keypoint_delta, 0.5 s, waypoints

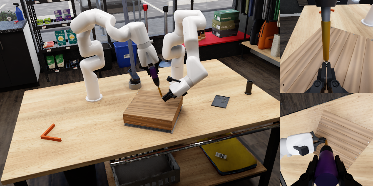R 38 608 1335, 26 96 -5, -96 26 -8, 36. L 114 794 1347, -83 53 -14, -17 0 99, 2. Camera 946, -3 49 87, 100 6 0

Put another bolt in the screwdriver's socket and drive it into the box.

R500499500465509497535490503 L498496500501499495499499504
